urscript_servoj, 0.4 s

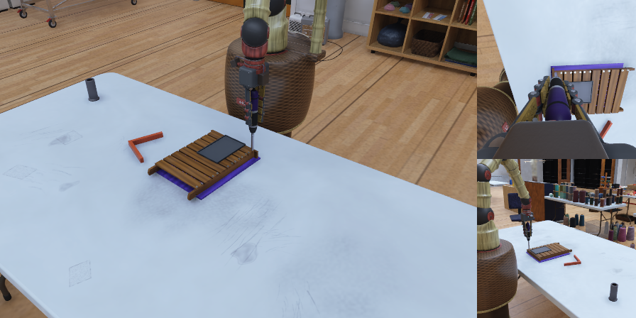R joints -28 5 41 102 1 31 -59, 447 225 168, 2 2 -100, 100 -7 2, 29. Torso joints 255. Base. Camera 1415 891 828, -65 -49 -58, -60 80 0
servoj([-0.4889, 0.0902, 0.7074, 1.7838, 0.0117, 0.5350, -1.0215])
rq_move(199)
set_torso([0.255])
set_base([0.000, 0.000, 0.0000])

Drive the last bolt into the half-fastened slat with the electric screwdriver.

servoj([-0.4904, 0.0941, 0.7124, 1.7839, 0.0076, 0.5251, -1.0154])
rq_move(255)
